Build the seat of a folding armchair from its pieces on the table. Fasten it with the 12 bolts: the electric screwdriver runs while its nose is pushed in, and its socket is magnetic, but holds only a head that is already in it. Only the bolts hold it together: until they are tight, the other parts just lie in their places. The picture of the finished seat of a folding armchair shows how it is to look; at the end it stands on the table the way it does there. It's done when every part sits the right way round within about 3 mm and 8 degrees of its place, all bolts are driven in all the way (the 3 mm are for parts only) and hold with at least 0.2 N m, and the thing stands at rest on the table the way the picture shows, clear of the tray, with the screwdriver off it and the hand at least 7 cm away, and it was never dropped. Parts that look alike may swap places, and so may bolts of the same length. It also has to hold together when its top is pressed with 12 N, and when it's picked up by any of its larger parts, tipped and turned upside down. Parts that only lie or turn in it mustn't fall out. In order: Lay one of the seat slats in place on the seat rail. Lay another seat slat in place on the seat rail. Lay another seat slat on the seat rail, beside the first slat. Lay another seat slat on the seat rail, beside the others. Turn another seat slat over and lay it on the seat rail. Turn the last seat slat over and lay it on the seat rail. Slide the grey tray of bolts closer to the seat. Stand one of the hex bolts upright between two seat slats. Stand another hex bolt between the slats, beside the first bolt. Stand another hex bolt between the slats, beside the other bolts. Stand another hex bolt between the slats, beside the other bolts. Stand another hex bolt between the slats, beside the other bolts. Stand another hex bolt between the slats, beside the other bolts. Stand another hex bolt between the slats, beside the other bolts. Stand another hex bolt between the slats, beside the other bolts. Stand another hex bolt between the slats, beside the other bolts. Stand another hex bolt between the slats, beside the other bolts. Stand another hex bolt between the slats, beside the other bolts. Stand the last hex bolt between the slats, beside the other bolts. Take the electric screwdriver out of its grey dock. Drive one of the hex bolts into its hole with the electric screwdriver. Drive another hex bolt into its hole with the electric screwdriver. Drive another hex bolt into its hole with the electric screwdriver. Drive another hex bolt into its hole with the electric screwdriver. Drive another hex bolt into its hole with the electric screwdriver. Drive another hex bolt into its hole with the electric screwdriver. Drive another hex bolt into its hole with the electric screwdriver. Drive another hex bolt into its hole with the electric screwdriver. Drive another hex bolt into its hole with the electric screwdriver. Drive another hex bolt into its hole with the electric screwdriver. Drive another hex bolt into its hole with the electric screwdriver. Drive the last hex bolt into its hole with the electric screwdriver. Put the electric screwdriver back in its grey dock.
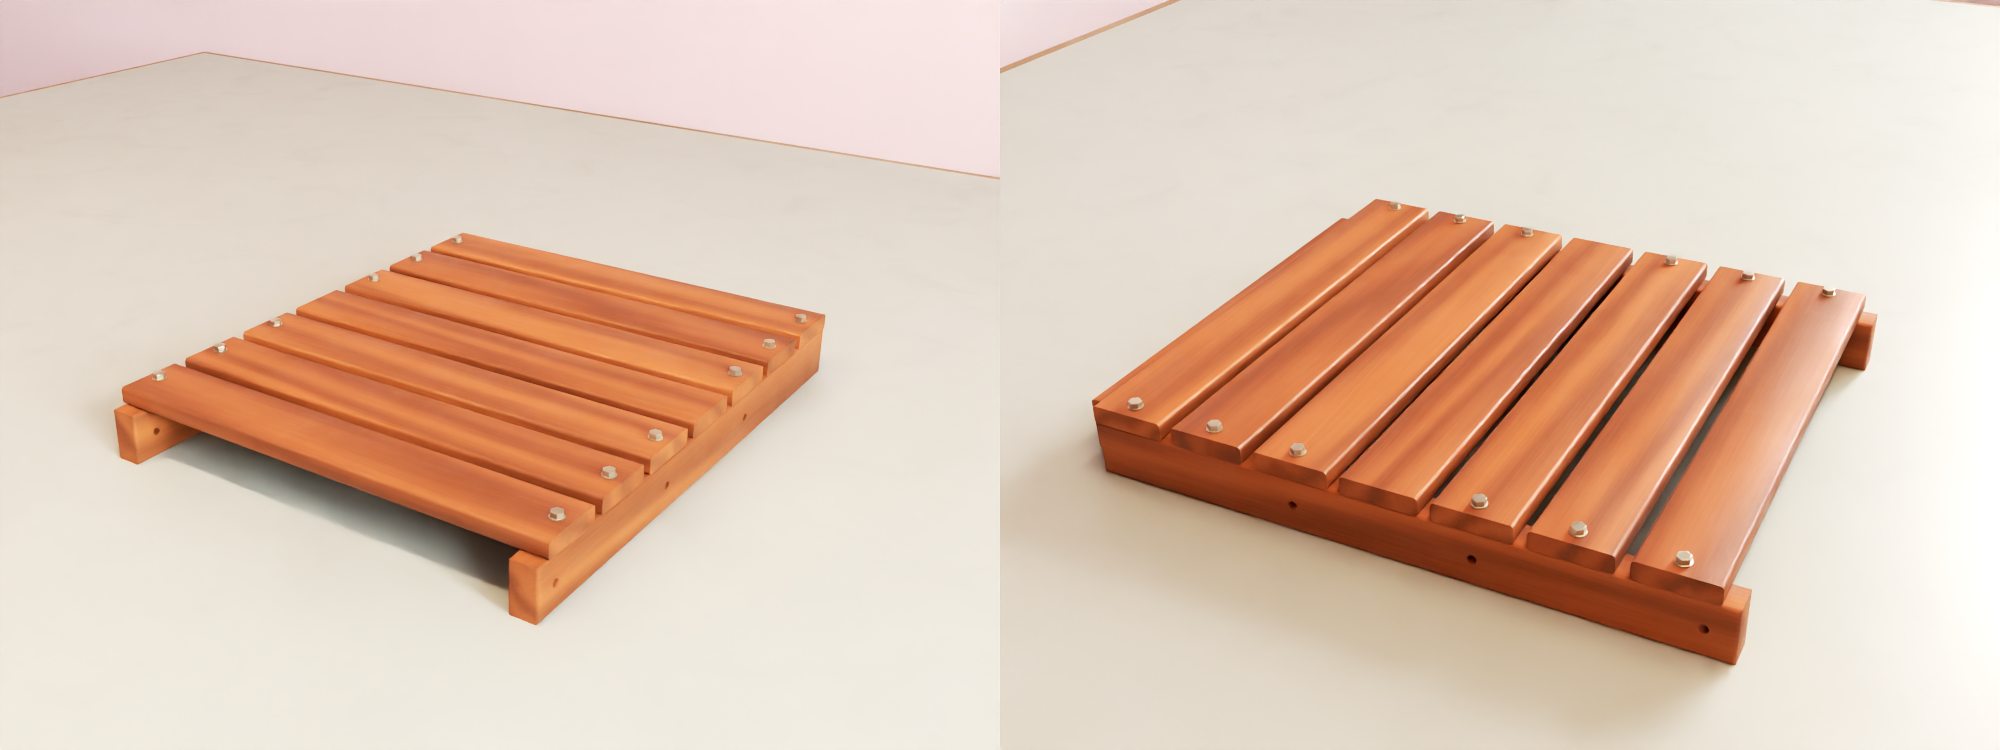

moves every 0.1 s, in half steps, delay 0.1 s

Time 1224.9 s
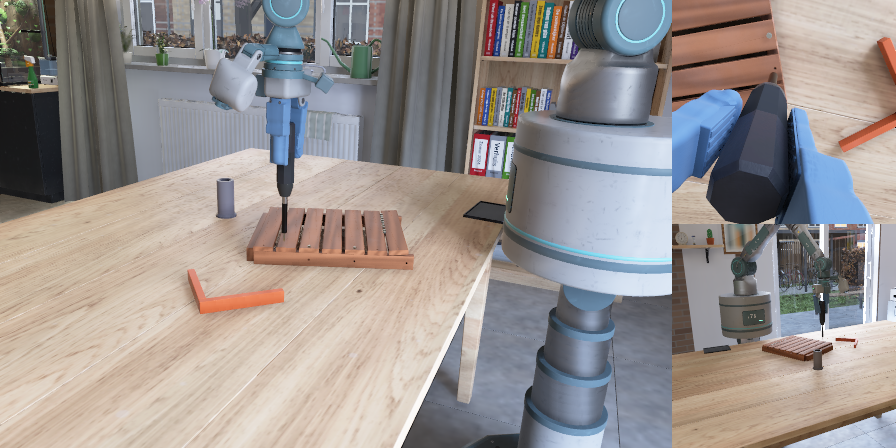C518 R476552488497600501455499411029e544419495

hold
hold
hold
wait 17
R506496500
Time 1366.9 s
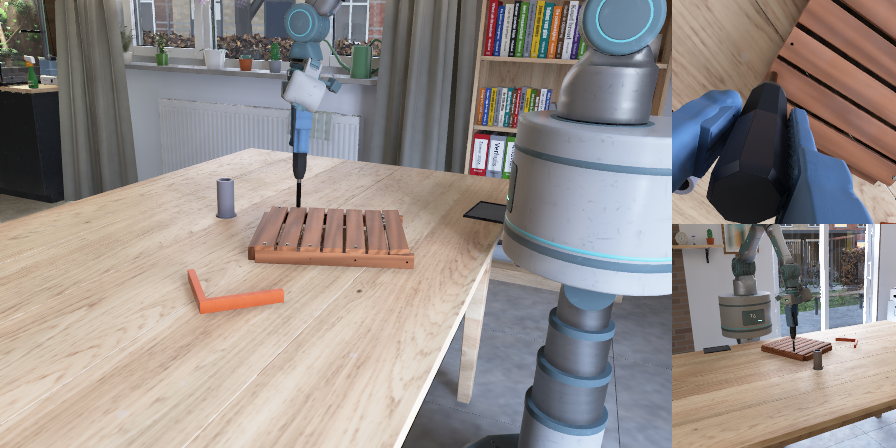C518 R481559548496600499523500403029e544423528

hold
R502508501
hold
hold
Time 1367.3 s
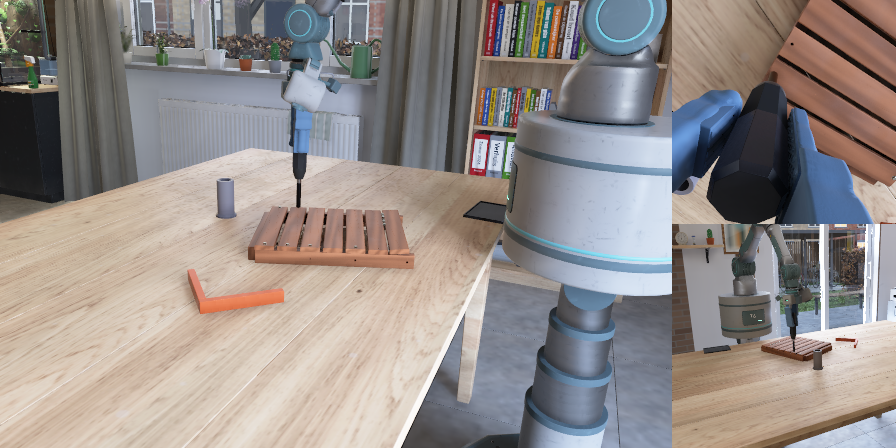C518 R481559548496600499523500403029e544423528

hold
R502508499
hold
hold
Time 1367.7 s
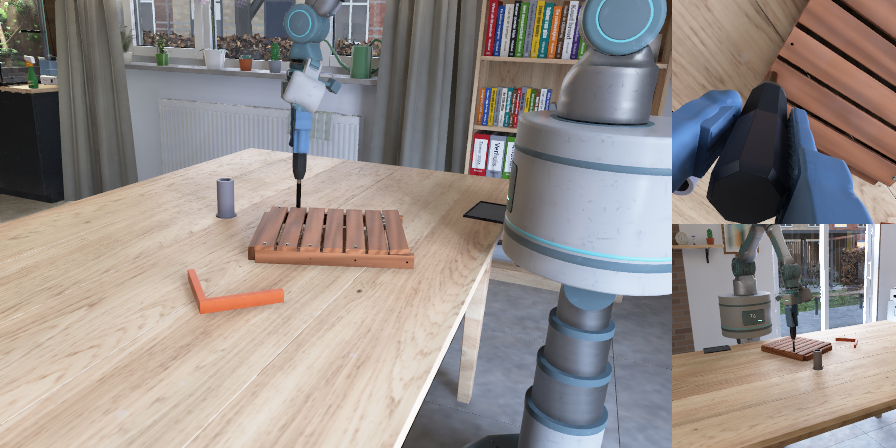C518 R481559548496600499523500403029e544423528

R504508501
hold
hold
R502508499
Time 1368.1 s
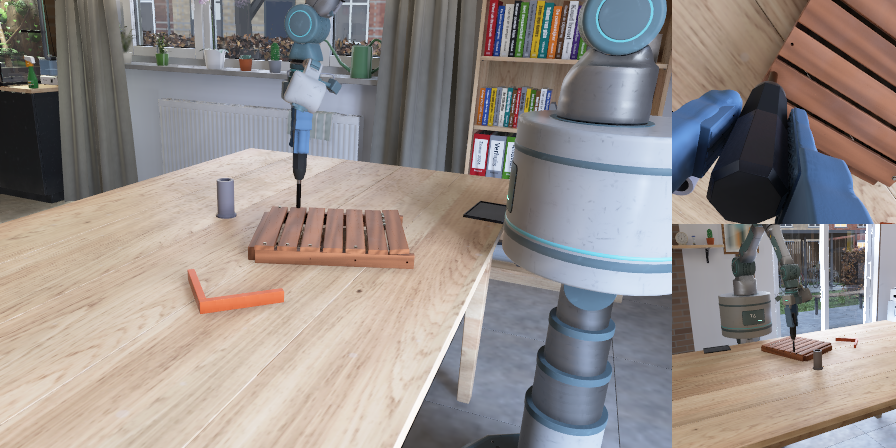C518 R481559548496600499523500403029e544423528

hold
hold
hold
R502508501
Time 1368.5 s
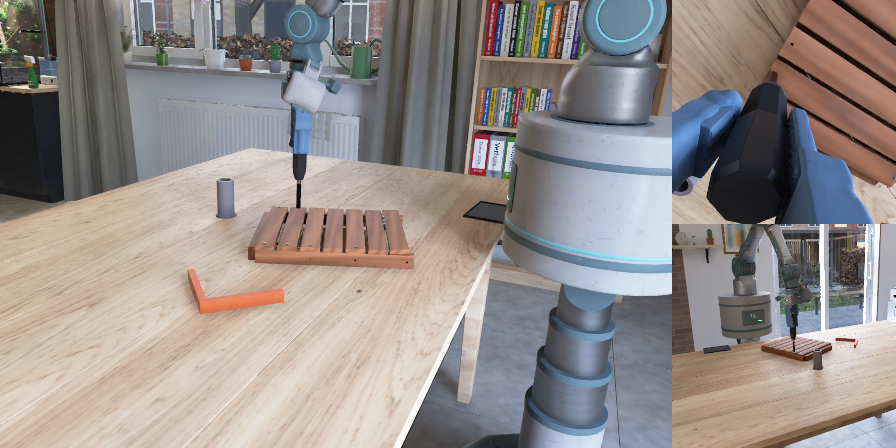C518 R481559548496600499523500403029e544423528

hold
hold
hold
hold
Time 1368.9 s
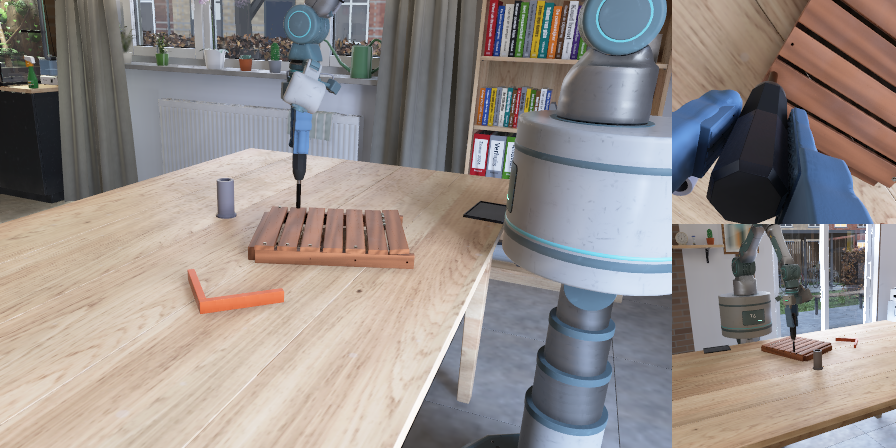C518 R481559548496600499523500403029e544424528

hold
hold
hold
hold
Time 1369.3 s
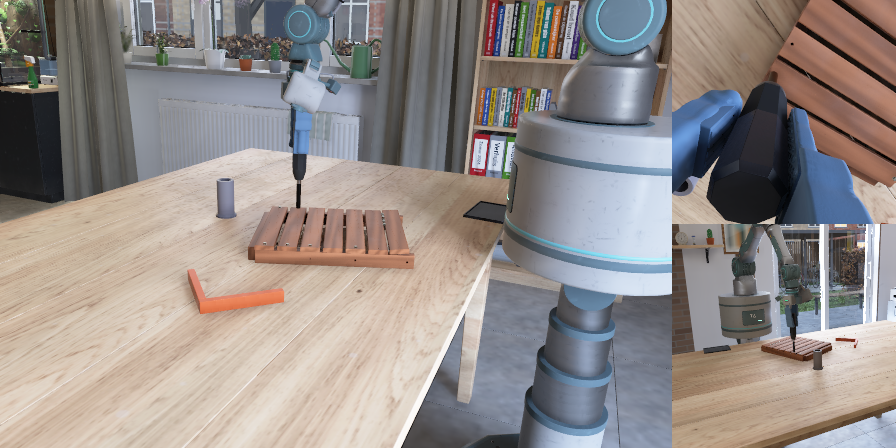C518 R481559548496600499523500403029e544424528

hold
hold
hold
hold
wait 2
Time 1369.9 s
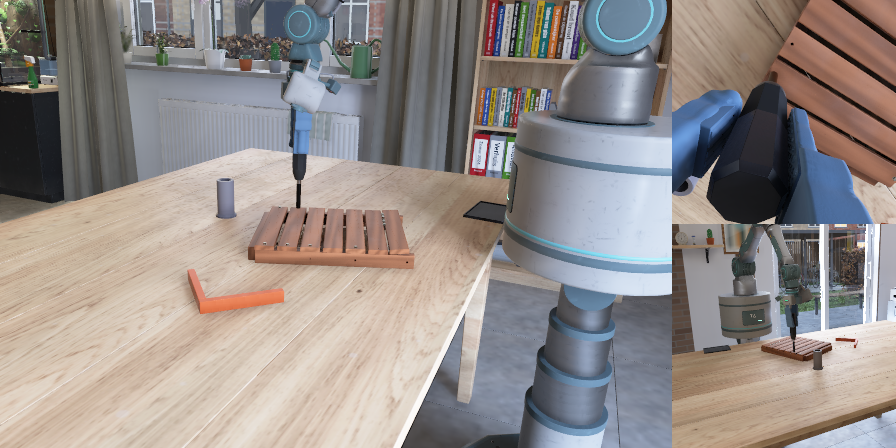C518 R481559548496600499523500403029e544424528

hold
hold
hold
hold
